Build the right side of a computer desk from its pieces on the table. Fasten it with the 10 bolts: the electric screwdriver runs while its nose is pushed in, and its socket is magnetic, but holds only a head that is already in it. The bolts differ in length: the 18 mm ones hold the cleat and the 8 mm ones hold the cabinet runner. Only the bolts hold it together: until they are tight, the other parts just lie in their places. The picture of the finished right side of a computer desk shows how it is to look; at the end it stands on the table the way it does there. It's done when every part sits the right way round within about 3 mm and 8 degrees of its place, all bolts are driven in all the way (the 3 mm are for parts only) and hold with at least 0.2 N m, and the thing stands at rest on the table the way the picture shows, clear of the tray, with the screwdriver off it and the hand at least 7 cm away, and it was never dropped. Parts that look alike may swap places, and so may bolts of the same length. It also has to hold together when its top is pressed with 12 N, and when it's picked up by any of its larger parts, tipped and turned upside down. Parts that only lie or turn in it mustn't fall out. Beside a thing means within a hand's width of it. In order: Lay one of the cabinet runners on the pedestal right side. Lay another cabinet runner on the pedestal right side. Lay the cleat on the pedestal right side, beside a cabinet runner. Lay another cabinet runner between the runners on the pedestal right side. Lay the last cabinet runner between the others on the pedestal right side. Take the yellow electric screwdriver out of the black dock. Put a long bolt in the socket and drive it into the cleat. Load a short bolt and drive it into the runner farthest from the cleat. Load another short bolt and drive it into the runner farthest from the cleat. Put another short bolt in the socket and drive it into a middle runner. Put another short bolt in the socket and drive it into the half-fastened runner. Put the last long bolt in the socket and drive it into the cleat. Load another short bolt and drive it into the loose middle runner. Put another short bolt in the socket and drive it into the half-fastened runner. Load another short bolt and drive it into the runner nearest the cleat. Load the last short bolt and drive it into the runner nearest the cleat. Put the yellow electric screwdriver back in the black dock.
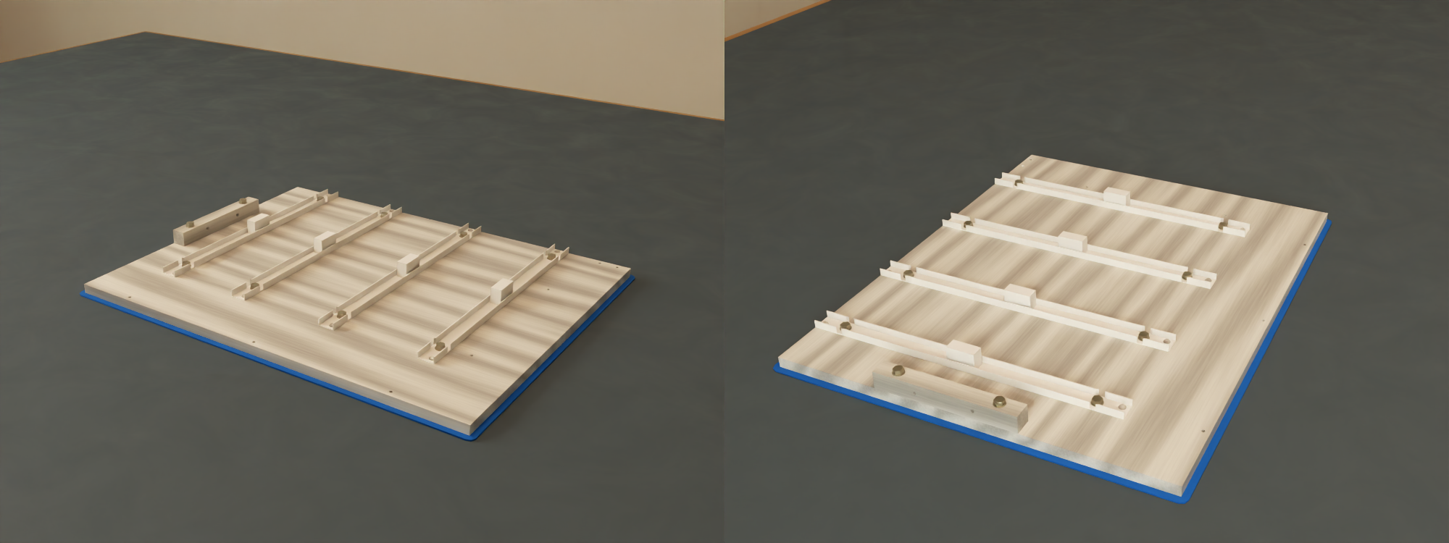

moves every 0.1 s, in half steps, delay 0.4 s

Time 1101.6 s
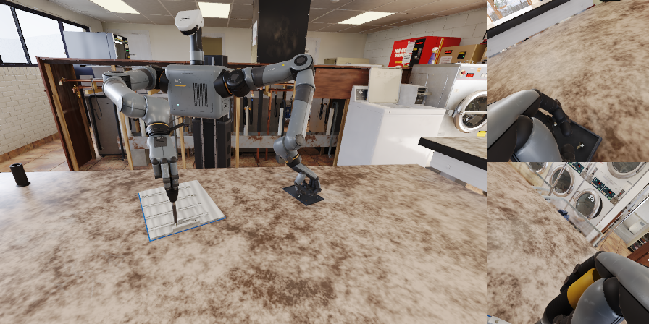C522 R449575398503600497533496406027t517527623i526570625m506570624r486542556e377514484 L566613448495597475400495502001t517466608i525441609m506456574r487460567e562495508

R497504501i500483495m499484494
R498502499i500483495m499484494
R500502500i500483495m499484494
R501504503i500483495m499484494
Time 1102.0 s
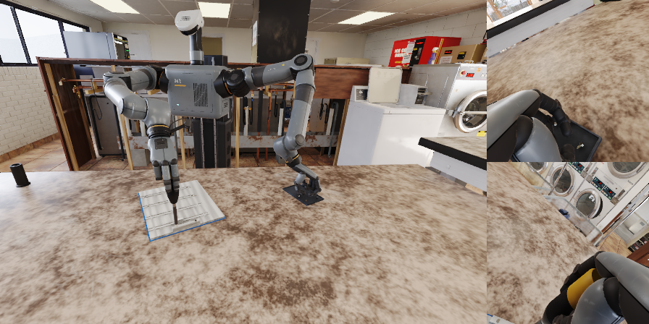C522 R449576398503600497533496406027t517527623i526570625m506570624r486542556e378515484 L566613448495597475400495502001t517466608i525441609m506456574r487460567e562495508

R500498500i500483495m499484494
R498498499i500483495m499484494
Ri500483495m499484494
Ri500483495m499484494
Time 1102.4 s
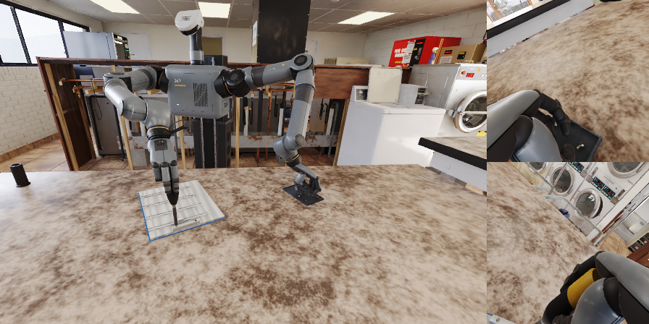C522 R449577398504600496533495406027t517527623i526570625m506570624r486542556e378515484 L566613448495597475400495502001t517466608i525441609m506456574r487460567e562495508

Ri500483495m499484494
Ri500483495m499484494
Ri500483495m499484494
Ri500483495m499484494
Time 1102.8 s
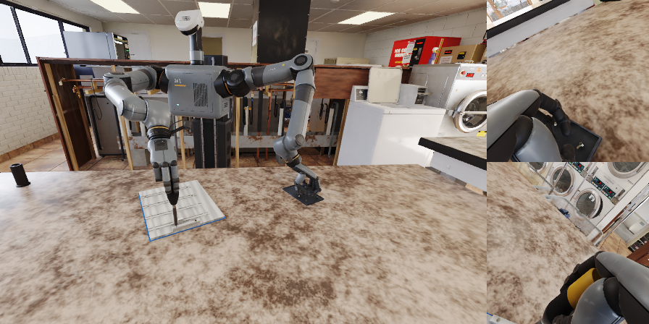C522 R449577398503600497533496406027t517527623i526570625m506570624r486542556e378515484 L566613448495597475400495502001t517466608i525441609m506456574r487460567e562495508

Ri500483495m499484494
Ri500483495m499484494
Ri500483495m499484494
Ri500483495m499484494
Ri500483495m499484494
Ri500483495m499484494
Ri500483495m499484494
Ri500483495m499484494
Ri500483495m499484494
Ri500483495m499484494
Ri500483495m499484494
Ri500483495m499484494
Ri500483495m499484494
Ri500483495m499484494
Ri500483495m499484494
Ri500483495m499484494
Ri500483495m499484494
Ri500483495m499484494
Ri500483495m499484494
Ri500483495m499484494
Ri500483495m499484494
Ri500483495m499484494
Ri500483495m499484494
Ri500483495m499484494
Ri500483495m499484494
Ri500483495m499484494
Ri500483495m499484494
R501498503i500483495m499484494
R503498504i500483495m499484494
R505498504i500483495m499484494
Ri500483495m499484494
R500498500i500483495m499484494
R494498495i500483495m499484494
R498500495i500483495m499484494
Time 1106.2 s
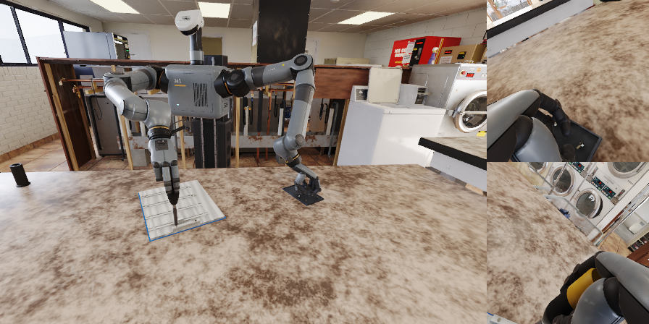C522 R450577399503600496533496406027t517527623i526570625m506570624r486542556e378515484 L566613448495597475400495502001t517466608i525441609m506456574r487460567e562495508

R505500498i500483495m499484494
R505500504i500483495m499484493
R496498505i500483495m499484493
Ri500483495m499484494
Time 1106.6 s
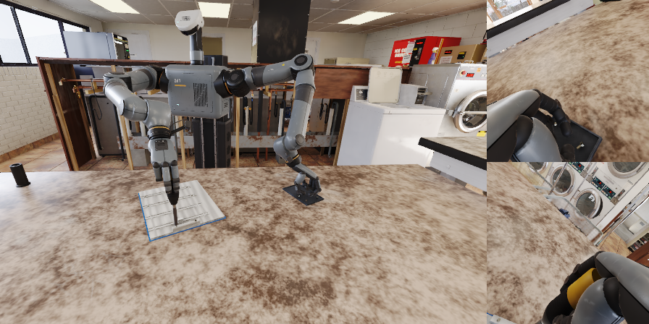C522 R449577398503600497533496406027t517527623i526570625m506570624r486542556e378515484 L566613448495597475400495502001t517466608i525441609m506456574r487460567e562495508

R502500496i500483495m499484494
R503500499i500483495m499484494
R497500507i500483495m499484494
R496500505i500483495m499484494
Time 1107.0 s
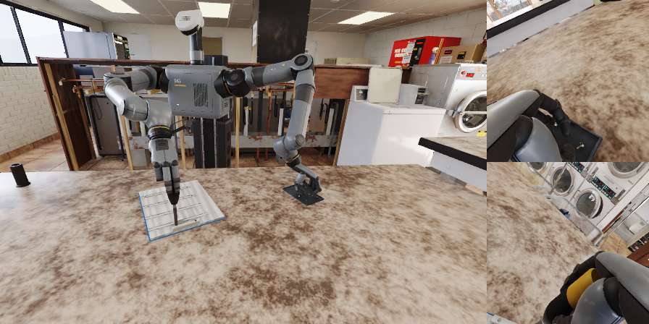C522 R449577398503600497533496406027t517527623i526570625m506570624r486542556e378515484 L566613448495597475400495502001t517466608i525441609m506456574r487460567e562495508

R496500494i500483495m499484494
R503500495i500483495m499484494
R505500503i500483495m499484494
R502502505i500483495m499484494
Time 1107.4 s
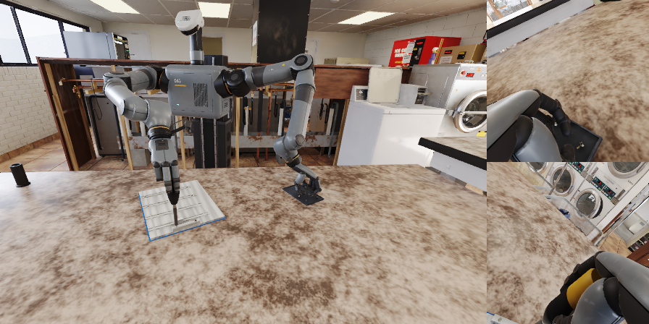C522 R449577399503600496533495406027t517527623i526570625m506570624r486542556e377515484 L566613448495597475400495502001t517466608i525441609m506456574r487460567e562495508

R494502499i500483495m499484494
Ri500483495m499484494
R498502499i500483495m499484494
R504502502i500483495m499484494
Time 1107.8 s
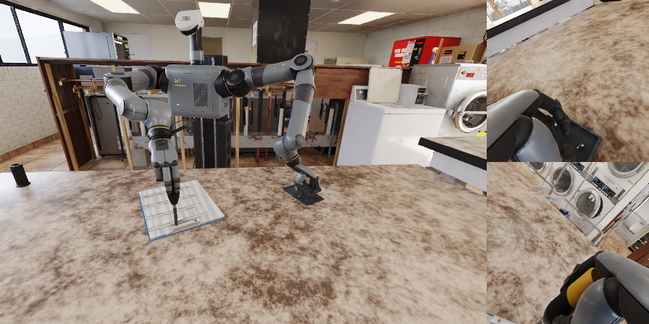C522 R450577398503600497533496406027t517527623i526570625m506570624r486542556e378515484 L566613448495597475400495502001t517466608i525441609m506456574r487460567e562495508

Ri500483495m499484494
Ri500483495m499484494
Ri500483495m499484494
Ri500483495m499484494
